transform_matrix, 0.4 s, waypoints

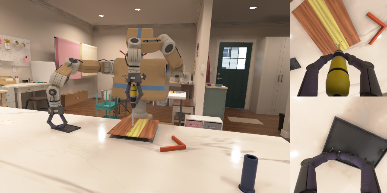R 465 -383 1, -10 -1 -99, -16 99 0, 6, tips 0 -12 129, 0 11 130. L 458 87 209, -3 0 -100, 42 91 -1, 25, tips 0 21 145, 0 -20 146. Base. Camera 1320 360 378, -96 -24 -16, -24 97 4
right matrix: -0.982 -0.158 -0.102 0.465 -0.157 0.987 -0.013 -0.383 0.103 0.004 -0.995 0.001; gripper: 0.006; thumb: 0.000 -0.012 0.129; index: 0.000 0.011 0.130
left matrix: -0.905 0.425 -0.031 0.458 0.425 0.905 0.000 0.087 0.028 -0.013 -1.000 0.209; gripper: 0.025; thumb: 0.000 0.021 0.145; index: 0.000 -0.020 0.146
base: 0.000 0.000 0.000

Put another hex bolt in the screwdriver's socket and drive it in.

right matrix: -0.982 -0.158 -0.101 0.465 -0.157 0.987 -0.013 -0.382 0.102 0.003 -0.995 -0.002; gripper: 0.000; thumb: 0.000 -0.007 0.128; index: 0.000 0.004 0.127
left matrix: -0.905 0.425 -0.030 0.458 0.425 0.905 0.000 0.087 0.027 -0.013 -1.000 0.210; gripper: 0.010; thumb: 0.000 -0.001 0.135; index: 0.000 0.013 0.130
